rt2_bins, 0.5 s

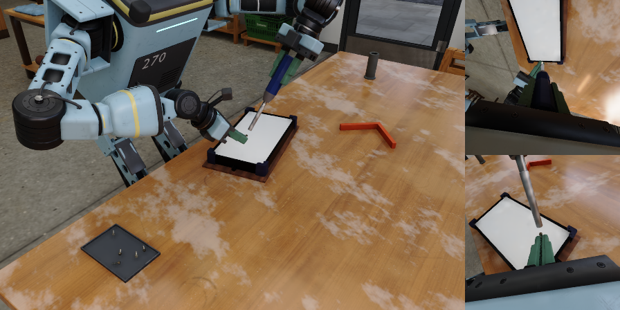R 470 -92 90, 38 66 -64, 87 -50 0, 2. L 523 -2 250, -25 -45 -86, 97 -17 -19, 30. Base. Camera 1008 -854 645, -50 67 -55, 80 60 0

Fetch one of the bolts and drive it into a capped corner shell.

0 128 128 128 128 128 128 255 128 124 128 126 128 127 255 128 128 128
